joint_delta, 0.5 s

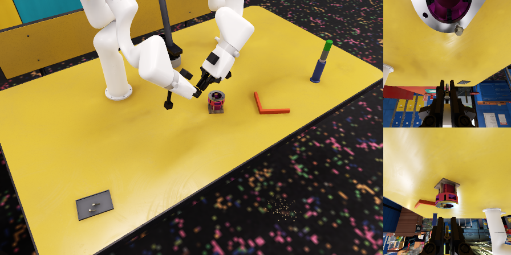R joints 33 -10 -23 149 59 49 55, 405 -140 909, 0 71 -70, -100 0 0, 11. L joints 35 7 10 128 73 30 73, 405 -99 931, 0 -71 -71, 100 0 0, 11. Camera 1148 -681 1674, -56 40 -73, 57 82 1

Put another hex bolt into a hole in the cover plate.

R451485461484402542437500 L504493497508456494540489
